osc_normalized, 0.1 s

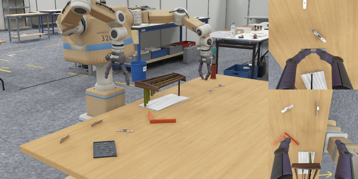R 303 -210 216, -10 0 -100, -100 -1 10, 126, tips 0 -74 146, 0 74 147. L 420 498 97, 0 0 -100, 96 -27 0, 13, tips 0 15 145, 0 -14 146. Base. Camera 1474 -1462 640, -62 74 -27, 77 64 -3

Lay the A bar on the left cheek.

[0.000, 0.003, 0.001, 0.000, 0.000, 0.000, -1.00, 0.000, 0.000, 0.000, 0.000, 0.000, 0.000, 0.000, 0.003, -0.002, 0.000, 0.000, 0.000, 1.00, 0.000, 0.000, 0.000, 0.000, 0.000, 0.000, -0.016, -0.154, 0.004]
